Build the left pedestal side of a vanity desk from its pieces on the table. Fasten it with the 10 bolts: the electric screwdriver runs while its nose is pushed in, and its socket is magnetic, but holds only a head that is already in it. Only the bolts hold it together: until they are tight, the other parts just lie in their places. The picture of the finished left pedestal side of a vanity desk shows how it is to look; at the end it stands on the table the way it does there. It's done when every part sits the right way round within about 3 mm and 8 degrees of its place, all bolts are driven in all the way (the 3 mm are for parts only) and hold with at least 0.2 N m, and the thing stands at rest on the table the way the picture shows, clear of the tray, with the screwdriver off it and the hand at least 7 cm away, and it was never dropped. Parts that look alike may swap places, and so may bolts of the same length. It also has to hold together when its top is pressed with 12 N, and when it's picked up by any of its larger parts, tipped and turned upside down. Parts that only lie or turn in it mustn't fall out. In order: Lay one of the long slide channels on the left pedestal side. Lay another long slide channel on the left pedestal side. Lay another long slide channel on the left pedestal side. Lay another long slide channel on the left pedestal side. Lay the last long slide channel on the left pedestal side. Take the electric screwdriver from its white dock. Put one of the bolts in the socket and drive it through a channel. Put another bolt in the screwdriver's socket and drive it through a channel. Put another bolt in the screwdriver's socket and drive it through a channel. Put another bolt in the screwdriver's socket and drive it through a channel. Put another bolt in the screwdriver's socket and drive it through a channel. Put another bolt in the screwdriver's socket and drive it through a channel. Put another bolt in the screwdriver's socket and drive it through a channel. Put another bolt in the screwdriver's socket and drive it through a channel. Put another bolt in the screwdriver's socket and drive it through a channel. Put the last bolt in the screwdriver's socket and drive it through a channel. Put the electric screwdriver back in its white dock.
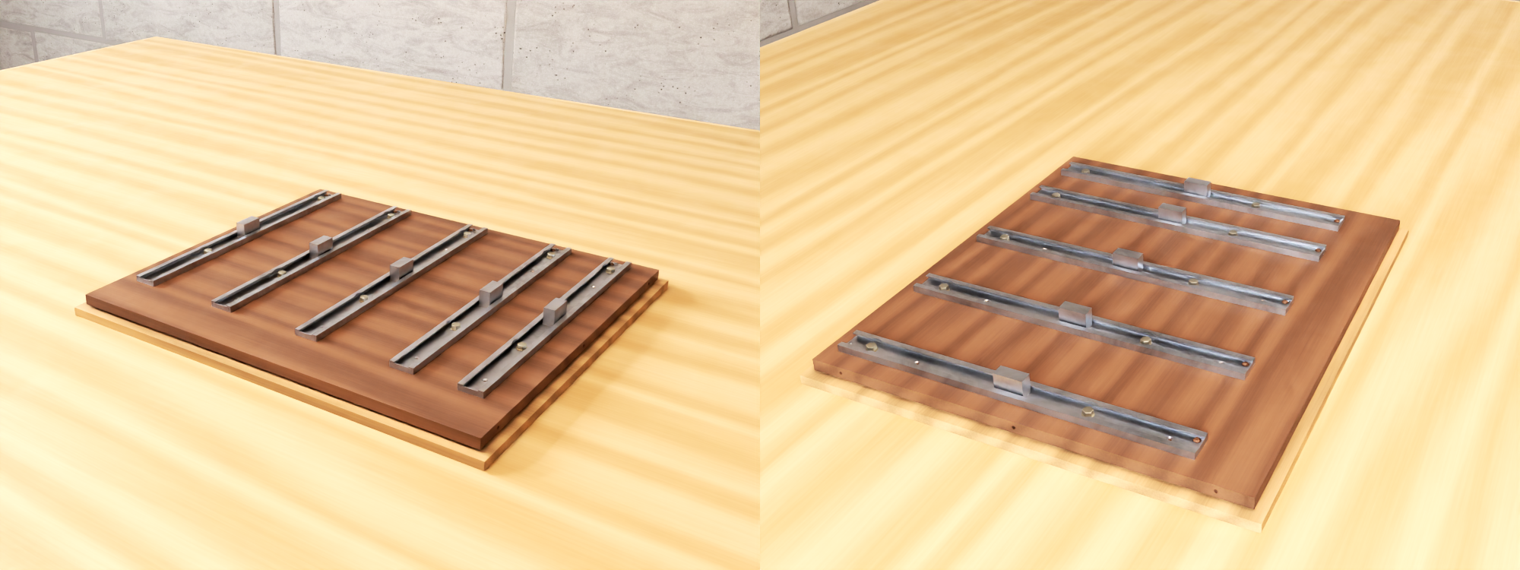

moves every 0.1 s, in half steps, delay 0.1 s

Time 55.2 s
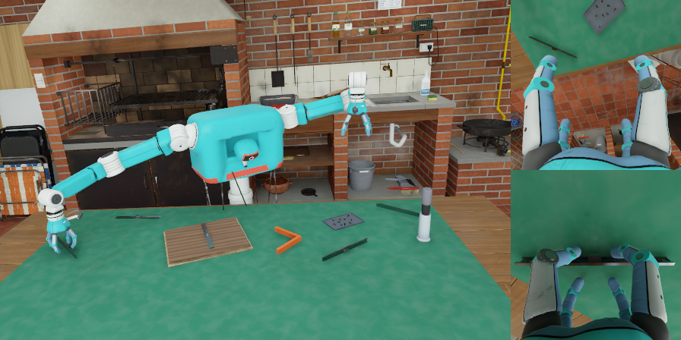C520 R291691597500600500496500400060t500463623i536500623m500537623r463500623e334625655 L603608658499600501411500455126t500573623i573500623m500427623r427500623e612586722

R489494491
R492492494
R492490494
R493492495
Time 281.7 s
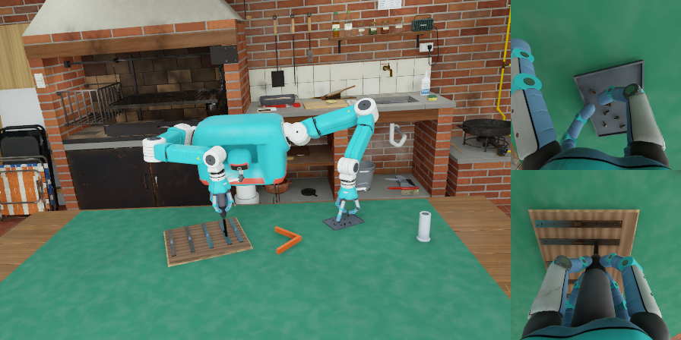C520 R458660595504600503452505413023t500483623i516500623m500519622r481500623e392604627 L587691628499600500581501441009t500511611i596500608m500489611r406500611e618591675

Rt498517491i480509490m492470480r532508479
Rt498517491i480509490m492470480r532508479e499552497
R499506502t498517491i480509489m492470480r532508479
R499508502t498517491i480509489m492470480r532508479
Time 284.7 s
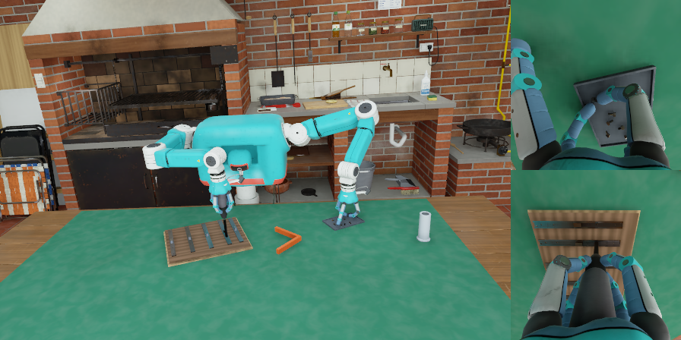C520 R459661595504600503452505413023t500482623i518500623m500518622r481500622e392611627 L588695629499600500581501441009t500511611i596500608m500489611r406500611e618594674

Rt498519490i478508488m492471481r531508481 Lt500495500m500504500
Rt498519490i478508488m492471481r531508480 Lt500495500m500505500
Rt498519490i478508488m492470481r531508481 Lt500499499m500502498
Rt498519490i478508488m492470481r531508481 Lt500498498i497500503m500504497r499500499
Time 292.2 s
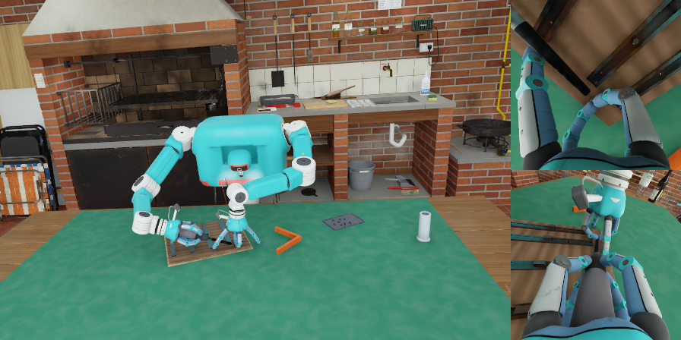C520 R434679577593535505486548413023t500483623i517500623m500519622r481500623e370652646 L470692578491600498473499596000t500505611i587500616m500494611r413500616e540632611

Rt499521488i474505485m493470481r531506480
Rt499521488i474505485m493470481r531506480
Rt499521488i474505485m493470481r531506480
Rt499521488i474505485m493470481r531506480
Rt499521488i474505485m493470481r531506480
Rt499521487i474505484m493470481r531506480
Rt499521487i474505484m493470481r531506480
Rt499521487i474505484m493470481r531506480
Rt499521487i474505484m493470481r531506480
Rt499521487i474505484m493470481r531506480
Rt499521487i474505484m493470481r531506480
Rt499521488i474505484m493470481r531506480
Rt499521488i474505484m493470481r531506480
Rt499521487i474505484m493470481r531506480
Rt499521487i474505484m493470481r531506480
Rt499521487i474505484m493470481r531505480
Rt499521488i474505484m493470481r531505480
R502498501t499521487i474505484m493470481r531505480
R504500500t499521487i474505484m493470481r531505480
R507502499t499521487i474505484m493470481r531505480
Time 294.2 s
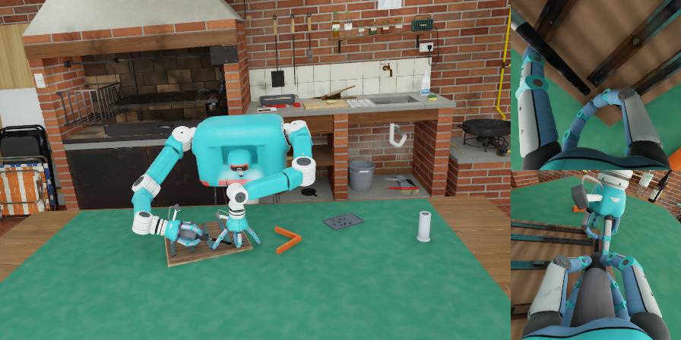C520 R435679577593535505486548413023t500483623i517500623m500519622r481500623e371652646 L470692578491600498473499596000t500505611i587500616m500494611r413500616e540632611

R509502499t499521487i474505484m493470481r531505480
R508502501t499521487i474505484m493470481r531505480
R506502502t499521487i474505484m493470481r531505480 L501498503
R506502502t499521487i474505484m493470481r531505480
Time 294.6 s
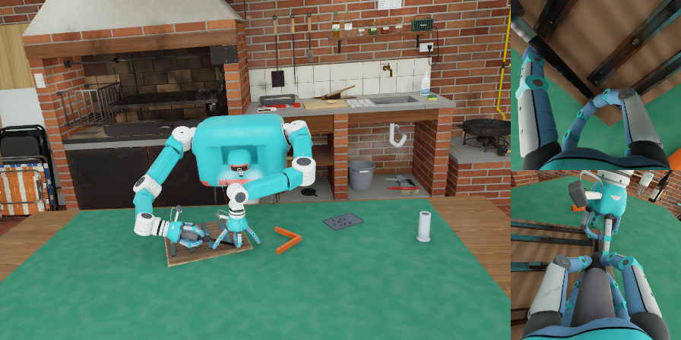C520 R436680577593535505486548413023t500483623i517500623m500519622r481500623e372653645 L470692578491600498473499596000t500505611i587500616m500494611r413500616e540632611

R506500502t499521488i474505484m493470481r531505480
R504498502t499521488i474505484m493470481r531505480
R503496499t499521488i474505484m493470481r531505480
R503496499506502500500t499521488i474505484m493470481r531505480
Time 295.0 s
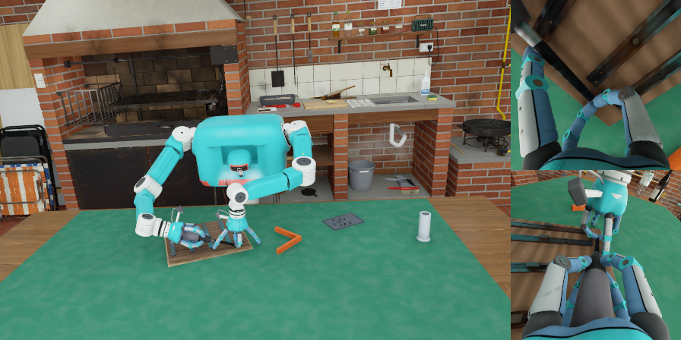C520 R437681577593535505486548413023t500483623i517500623m500519622r481500623e372653645 L470692578491600498473499596000t500505611i587500616m500494611r413500616e540632611

R502498501519508501500t499521488i474505484m493470481r531505480
R500498500534514501500t499521488i474505484m493469481r531505480
R500496500545518501500t499521488i474505484m493469481r532505480
R502494501549520501500t499521487i474505484m493469480r532505479
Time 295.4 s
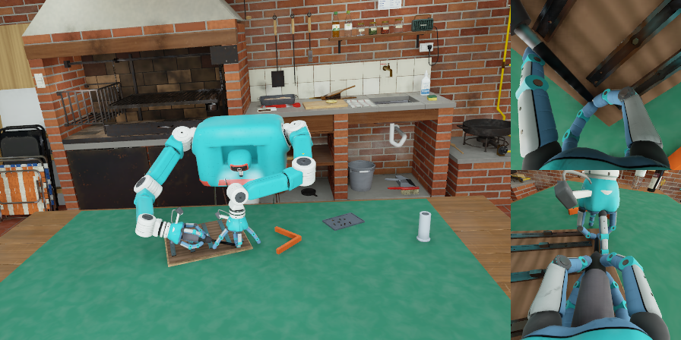C520 R437681577594535504480563425023t500483623i517500623m500519622r481500623e373653645 L470692578491600498473499596000t500505611i587500616m500494611r413500616e540632611

R501496503549520503500t499521487i474505484m493470480r532505479 L500500500
R503496503551520502500t499521487i474504484m493470480r532505479
R503496503551522502500t499521488i474504484m493470481r532505480 L499498502
R501496503551522502500t499521488i474504484m493470481r532505480
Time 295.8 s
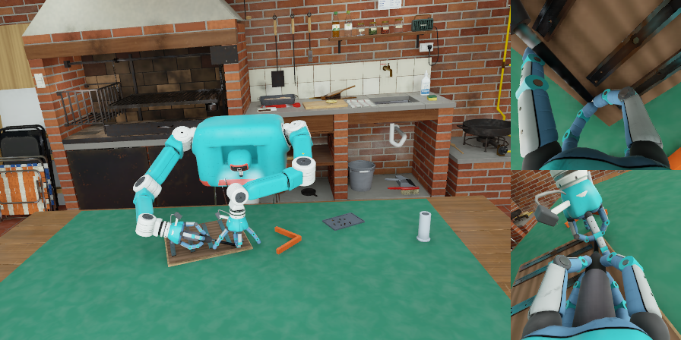C520 R437681577594534503470586458023t500483622i517500623m500519623r481500623e372652645 L470692578491600498473499596000t500505611i587500616m500494611r413500616e540632611

R500498504551520502500t499521488i474504484m493470481r532505480e491492501
R503498503549520501500t499521488i474504484m493470480r531505480
R503496503549522501500t499521488i474504484m493470480r531505480
R501496503549520501500t499521488i474504484m493470481r531505480
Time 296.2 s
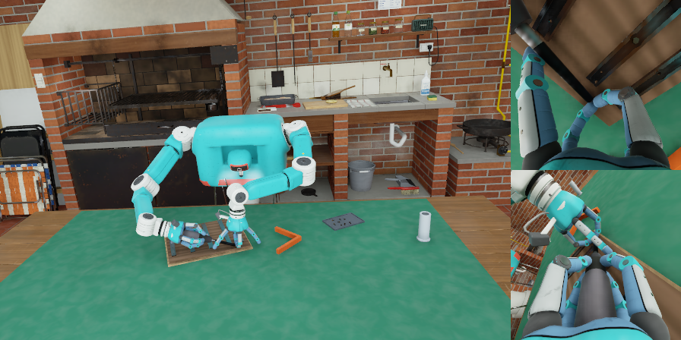C520 R437681577594534502466594498023t500483622i517500623m500519623r481500623e370651646 L470692578491600498473499596000t500505611i587500616m500494611r413500616e540632611

R504496502547518502500t499521487i474504483m493470480r532505479
R504496502540516502500t499521487i474504483m493470480r532505479
R503498503532514500500t499521488i474504484m493470480r531505480
R503498503513506501500t499521488i473504484m493470480r531505480
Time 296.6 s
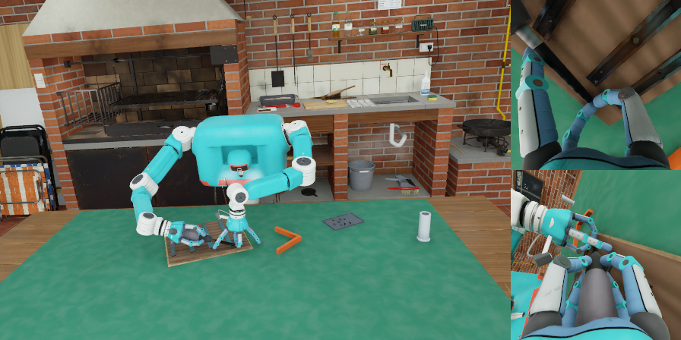C520 R438681577594535501467589530023t500483622i517500623m500519623r481500623e368650646 L470692578491600498473499596000t500505611i587500616m500494611r413500616e540632611

R504496506480492500500t499521487i473504483m494470480r531505480
R504494506452480500500t499521487i473504483m494470480r531505480e502502501
R504496506435474499500t499521488i473504484m494470481r531505480
R503494503427470498500t499521488i473504484m494470481r531505480 L499500502
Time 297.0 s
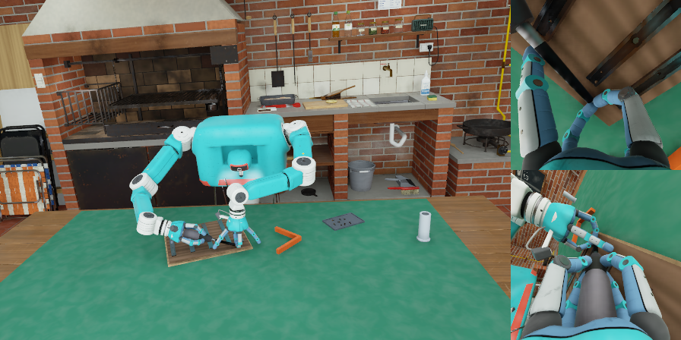C520 R438680578594535501466593514023t500483622i517500623m500519623r481500623e368650646 L470692578491600498473499596000t500505611i587500616m500494611r413500616e540632611

R504496502425468499500t499521488i473504484m494470481r531505480
R504496502425468499500t499521487i473504483m494470480r531505479
R502498501425468499500t499521487i473504483m494470480r531505479
R502498501425470497500t499521488i473504484m494470481r531505480
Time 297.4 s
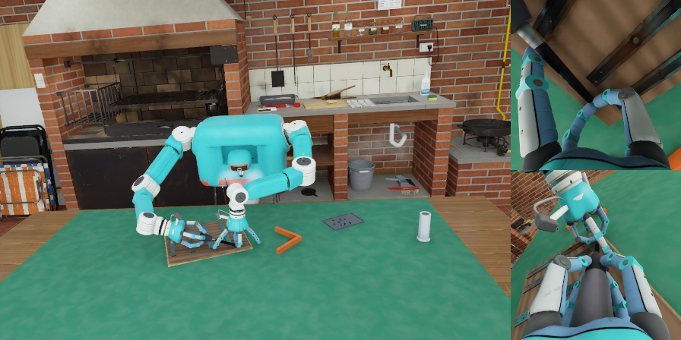C520 R438680578594535503470585457023t500483622i517500623m500519622r481500623e370652646 L470692578491600498473499596000t500505611i587500616m500494611r413500616e540632611

R503496503430470497500t499521488i473504484m494471482r531505481e507502499
R501496503440474499500t499521488i473504484m494471482r531505481
R498494499455482499500t499521487i474504483m494471481r532505479
R494494500472488499500t499521488i474504484m494470481r533505478
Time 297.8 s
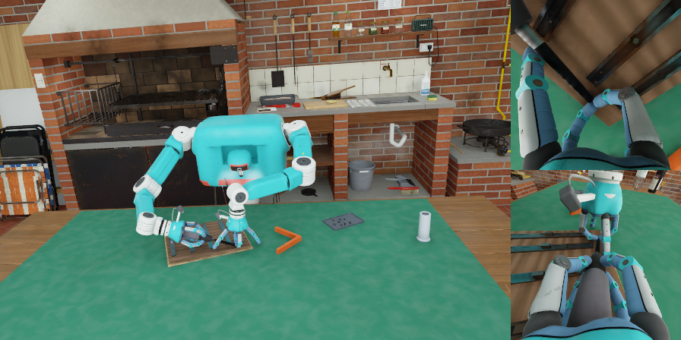C520 R438680578593536505483555418023t500483623i517500623m500519622r481500623e372653646 L470692578491600498473499596000t500505611i587500616m500494611r413500616e540632611

R487492499t499521487i474504483m494470480r532505478
R485488500t499521487i474504483m494470480r532505479
R480490500t499521487i473504483m494470480r532505479
R481492499t499521488i474504484m494470481r531505480
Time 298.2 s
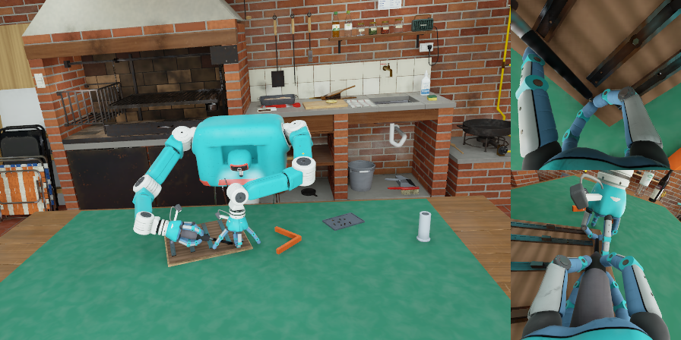C520 R435679577593536505486548413023t500483623i517500623m500519622r481500623e372652646 L470692578491600498473499596000t500505611i587500616m500494611r413500616e540632611

Rt499521488i474504484m494470481r531505480
Rt499521488i474504484m494470481r532505479
Rt499521488i474504484m494470481r532505479
Rt499521488i474504484m494470481r532505479
Rt499521487i474504483m494470480r532505479
Rt499521487i474504484m494470480r532505479
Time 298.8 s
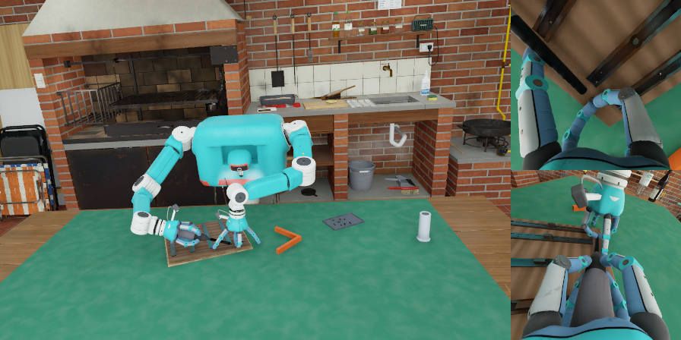C520 R433679577593536505486548414023t500483623i517500623m500519622r481500623e371652645 L470692578491600498473499596000t500505611i587500616m500494611r413500616e540632611

Rt499521487i474504484m494470481r532505479
Rt499521487i474504484m494470481r532505479
Rt499521488i474504484m494470481r532504479
Rt499521488i474504484m494470481r532504479
Rt499521488i474504484m494470481r532504479
Rt499521488i474504484m494470481r532504479
Rt499521488i474504484m494470481r532504479
Rt499521487i474504484m494470480r532504479
Rt499521487i474504484m494470480r532504479
Rt499521487i474504484m494470480r532504479
Rt499521488i474504484m494470481r532504479
Rt499521488i474504484m494470481r532504479
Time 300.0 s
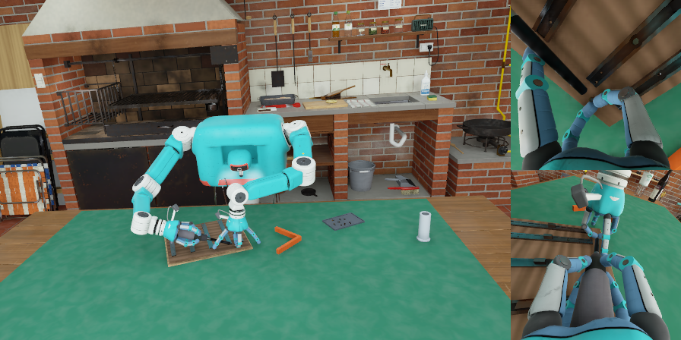C520 R433679577593536505486548414023t500483623i517500623m500519622r481500623e371652645 L470692578491600498473499596000t500505611i587500616m500494611r413500616e540632611

Rt499521488i474504484m494470481r532504479
Rt499521488i474504484m494470481r532504479
Rt499521487i474504484m494470480r532504479
Rt499522487i474503484m494470480r532504479
Rt499522487i474503484m494470480r532504479
Rt499521487i474503484m494470481r532504479
Rt499521487i474503484m494470481r532504479
Rt499521488i474503484m494470481r532504479
Rt499522488i474503484m494470481r532504479
Rt499522487i474503484m494470480r532504479
Rt499522487i474503484m494470480r532504479
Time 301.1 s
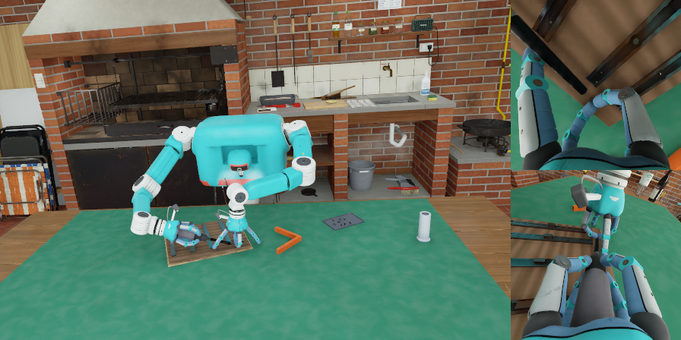C520 R433679577593536505486548414023t500483623i517500623m500519622r481500623e371652645 L470692578491600498473499596000t500505611i587500616m500494611r413500616e540632611

Rt499522487i474503484m494470481r532504479
Rt499522487i474503484m494470481r532504479
Rt499522487i474503484m494470481r532504479
Rt499522487i474503484m494470480r532504478
Rt499522487i474503484m494470480r532504478
R501498503t499522487i474503484m494470481r532504479
R509500504t499522487i474503484m494470481r532504479
R515504506t499522487i474503484m494470480r532504479
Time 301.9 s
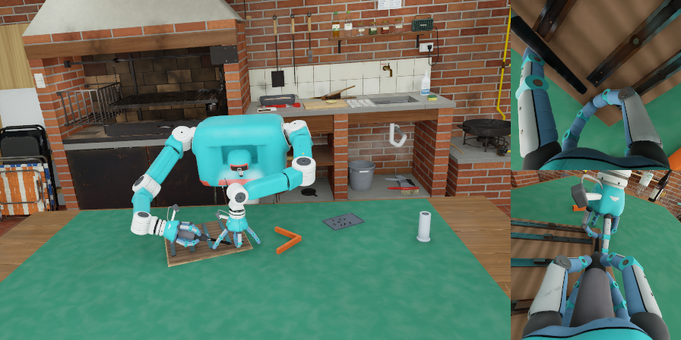C520 R433679577593536505486548413023t500483623i517500623m500519622r481500623e371652646 L470692578491600498473499596000t500505611i587500616m500494611r413500616e540632611

R516504504t499522487i474503484m494470480r532504479
R512502503t499522487i474503484m494470481r532504479
R508502501t499522487i474503484m494470481r532504479
R507502503t499522487i474503484m494470481r532504479
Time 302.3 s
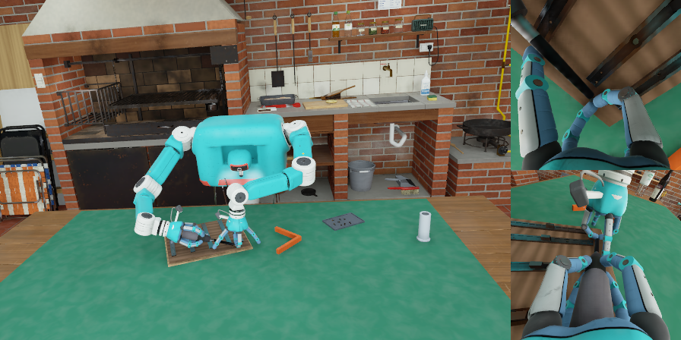C520 R436680577593536505486548413023t500483623i517500623m500519622r481500623e372653646 L470692578491600498473499596000t500505611i587500616m500494611r413500616e540632611

R506500502t499522487i474503484m494470480r532504478
R506498502t499522487i474503484m494470480r532504478
Rt499522487i474503484m494470481r532504479
R504498500502500501500t499522487i474503484m494471481r532504479
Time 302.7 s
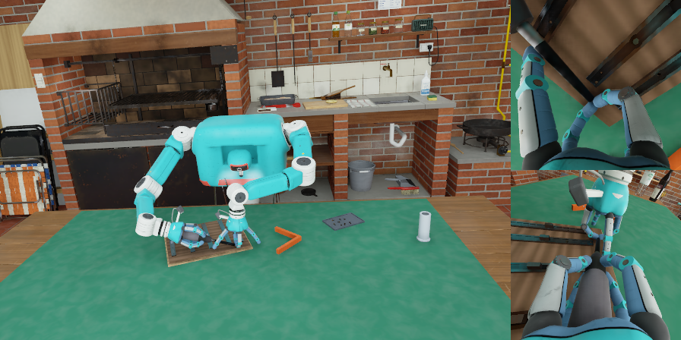C520 R437681577593536505486548414023t500483623i517500623m500519622r481500623e373654646 L470692578491600498473499596000t500505611i587500616m500494611r413500616e540632611

R503498497514506502500t499522487i474503484m494471481r532504479
R505496498528512501500t499522487i474503485m494471481r532504479
R504496502540516502500t499522487i474503484m494470480r532503478
R504498502549520501500t499522487i474503484m494470480r532503478
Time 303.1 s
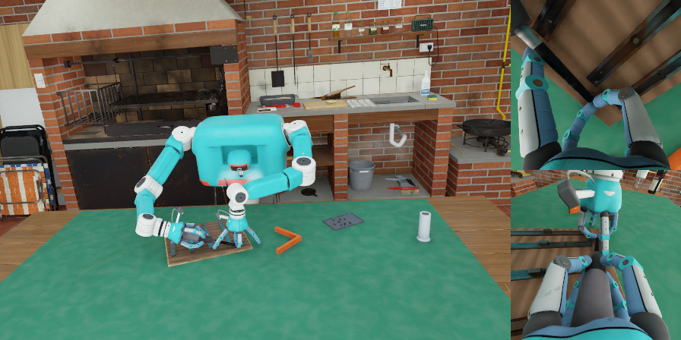C520 R437681577593535504481560422023t500483623i517500623m500519622r481500623e373653645 L470692578491600498473499596000t500505611i587500616m500494611r413500616e540632611

R504498502551522502500t499522487i474503485m494470481r532503479
R503498503551520502500t499522487i474503484m494471481r532503479e491492501
R501498503551520502500t499522487i474503484m494471481r532503479
R502498501551522502500t499522487i474503484m494470480r532503478
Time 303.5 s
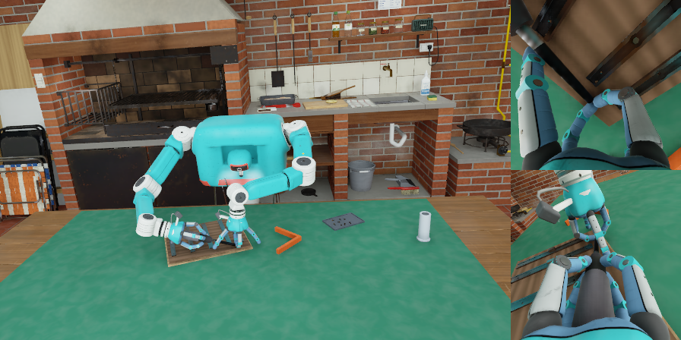C520 R438681577594535504471584453023t500483623i517500623m500519623r481500623e372652645 L470692578491600498473499596000t500505611i587500616m500494611r413500616e540632611

R502498501553522503500t499522487i474503484m494470480r532503478
R501498503553522503500t499522487i474503484m494470480r532503478
R503496503551522502500t499522487i474503484m494470480r531503479
R503496503549522501500t499522487i474503484m494470481r531503480
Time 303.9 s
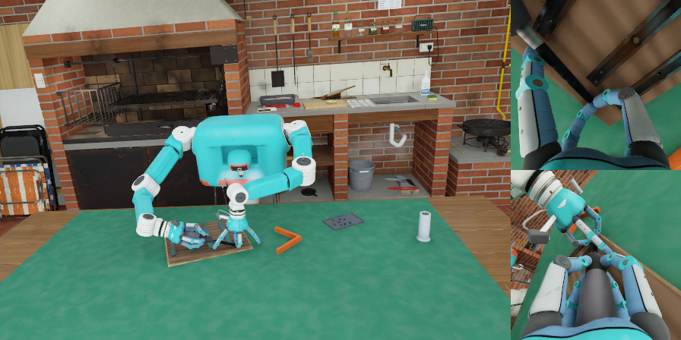C520 R438681577594535502466594494023t500483623i517500623m500519623r481500623e370651646 L470692578491600498473499596000t500505611i587500616m500494611r413500616e540632611

R504496502547520502500t499522487i473503484m494470481r531503480
R504496502545518501500t499522487i473503484m494470480r531503480
R506496502536514502500t499521487i473503484m494469479r531503480
R505496504523510501500t499521487i473503483m494469479r532503479e494490498
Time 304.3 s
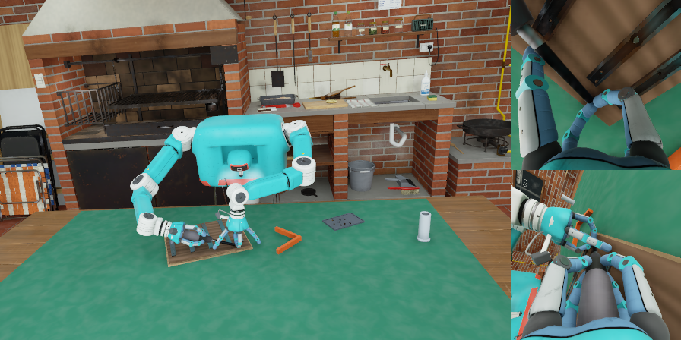C520 R438681577594535500467589531023t500483623i517500623m500519623r481500623e369651646 L470692578491600498473499596000t500505611i587500616m500494611r413500616e540632611

R504496506494498500500t499521487i473503483m494469479r531503479
R504496506461484499500t499521487i473503483m494469479r531503479
R504496506440474499500t499521487i473503483m494469479r531503479
R504496506431470499500t499521488i473503484m494470480r531503480
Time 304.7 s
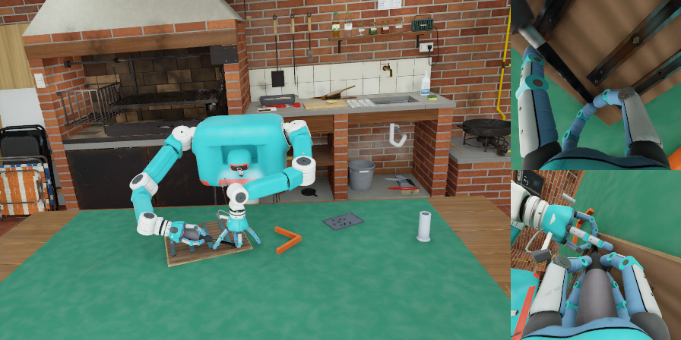C520 R438681578594534501466592519023t500483622i517500623m500519623r481500623e368650646 L470692578491600498473499596000t500505611i587500616m500494611r413500616e540632611

R505496504426470500500t499521488i473503484m494470480r531503480
R503496503425468499500t499521488i473503484m494469480r531503480
R504496502423468498500t499521488i473503484m494469480r532503479
R504498502425468497500t499521487i473503483m494469479r532503478
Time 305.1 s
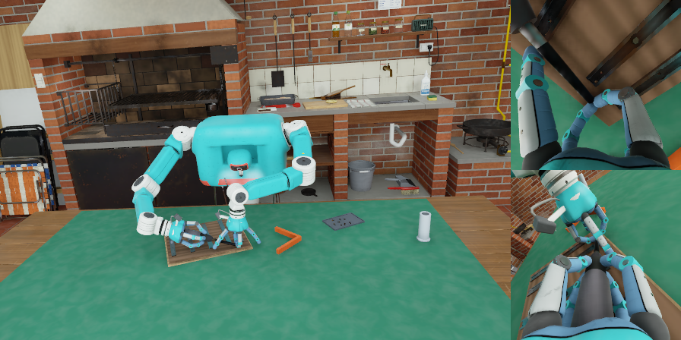C520 R438681578594535503469587462023t500483623i517500623m500519623r481500623e370652647 L470692578491600498473499596000t500505611i587500616m500494611r413500616e540632611

R502496501429470499500t499521487i473502483m494469479r532503478e509502495 Lt500498498
R503494499435472499500t499521487i473502484m494470480r532503479 Lt500498499m500503499
R503494499460482498500t499522487i473502484m494471481r531503480 Lt500499500m500501500
Rt499522487i473502484m494471481r531503480 Lt500501500m500499500
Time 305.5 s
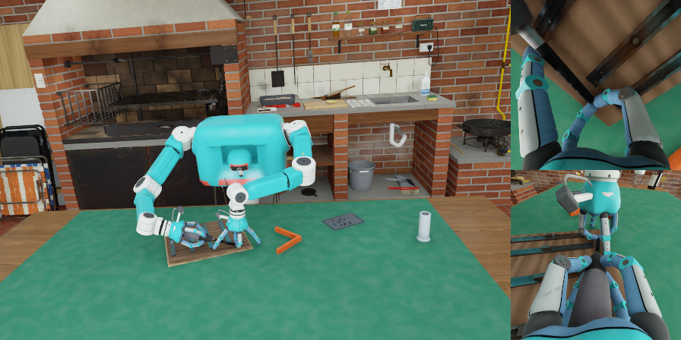C520 R438680578593536505481559421023t500483623i517500623m500519622r481500623e372653646 L470692578491600498473499596000t500505611i587500616m500494611r413500616e540632611

R503498503496498500500t499522487i473502484m494471481r531503479 Lt500502500m500498500
Rt499522487i473502484m494471481r532503479 Lt500504500m500496500
R501496503t499522487i473502484m494471481r532503479 Lt500505500m500495500
Rt499522487i473502484m494471481r532503479 Lt500508501i504500497m500493501r495500497
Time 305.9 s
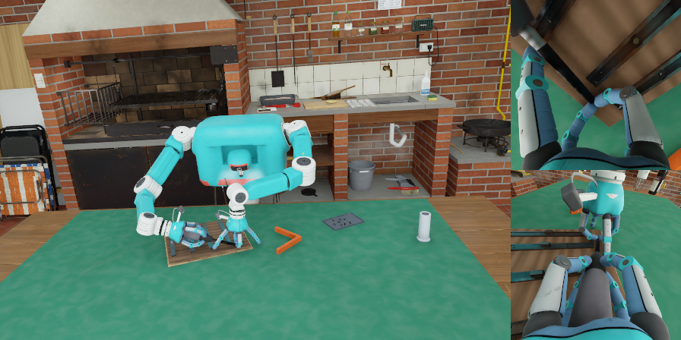C520 R438681578593536505482556419023t500483623i517500623m500519622r481500623e372654646 L470693578491600498473499596002t500507611i587500616m500492611r413500616e540632611

Rt499522487i473502484m494471481r531503479 Lt500507501i507500495m500493501r493500495
Rt499522487i473502484m494470481r532503479 Lt500506501i507500494m500494501r493500494
Rt499522487i473502484m494470481r532503479 Li506500495m500495501r496500496
Rt499522487i473502484m494470481r532503479 Lr497500497
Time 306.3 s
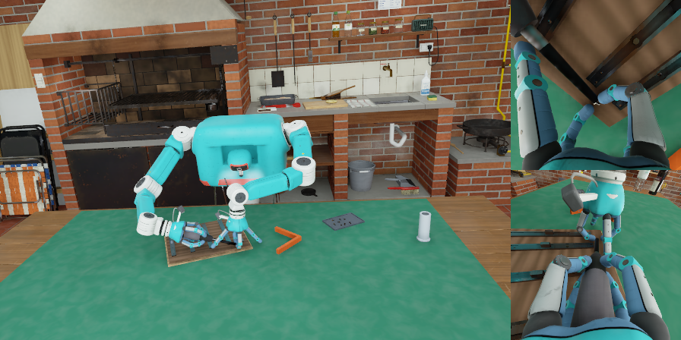C520 R438681578593536505483556419023t500483623i517500623m500519622r481500623e372654646 L470693578491600498473499596015t500514611i594500611m500486611r408500612e540632611

R497494501489496500500t499522487i473502483m494470480r532503479 Lt500499500m500501500
R494494498480492500500t499522488i473502484m494470480r532503479 Lt500498499i501500499m500504499r498500498
R488492497485494500500t499522487i473502483m494470480r532503479 Lt500497499i499500501r499500499
R486490498t499522487i473502484m494470480r532503479 Lr499500500
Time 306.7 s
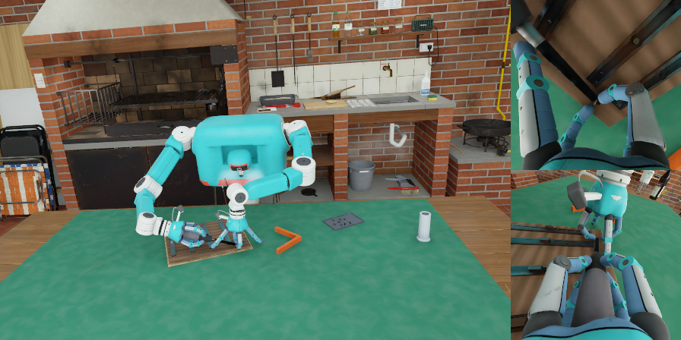C520 R437680577593536505486549414023t500483623i517500623m500519622r481500623e372653646 L470693578491600498473499596013t500514610i593500611m500487610r409500613e540632611

R481490499t499522487i473502484m494470480r532503479 Li499500501
R481492499t499522487i473502484m494470480r532503479 Lt500499500i499500501m500501500r499500499
R487494499t499522487i473502484m494470480r532503479 Lt500501501i503500497m500499501r495500495
Rt499522487i473502484m494470480r532503479
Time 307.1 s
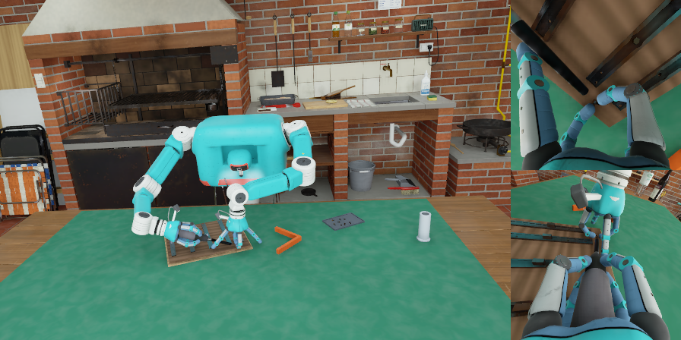C520 R434679577593536505486548414023t500483623i517500623m500519622r481500623e372652646 L470693578491600498473499596009t500512610i592500613m500489610r409500613e540632611

Rt499522487i473502484m494470480r532503479
Rt499522487i473502483m494470480r532503479 Lt500501501i502500498m500498501
Rt499522487i473502483m494470480r532503479 Li502500498m500499501r499500500
Rt499522487i473502483m494470480r532503479 Lt500501501i502500498m500499501
Rt499522487i473502483m494470480r532503479
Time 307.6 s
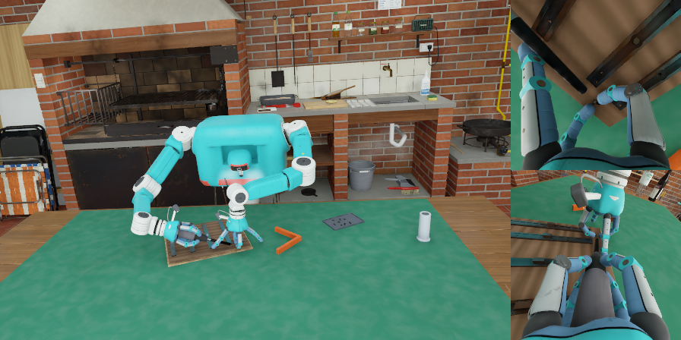C520 R433679577593536505486548414023t500483623i517500623m500519622r481500623e371652646 L470693578491600498473499596011t500512610i591500613m500488610r404500608e540632611

Rt499522487i473502483m494470480r532503479 Lt500501501m500499501
Rt499522487i473502483m494470480r532503479 Li504500497
Rt499522487i473502483m494470480r532503479
Rt499522487i473502483m494470480r532503479 Lt500501501
Rt499522487i473502483m494470480r532503479 Lt500501502i503500497
